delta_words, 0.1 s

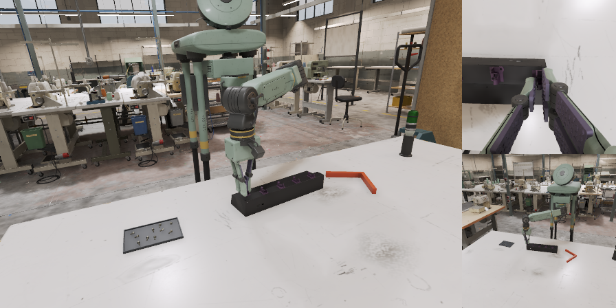R 19 342 665, 0 100 1, -87 0 -50, 8. Base. Camera 429, -2 34 94, 100 6 0

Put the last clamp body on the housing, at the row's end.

R right 1 down 9 tipaway 0 close 3
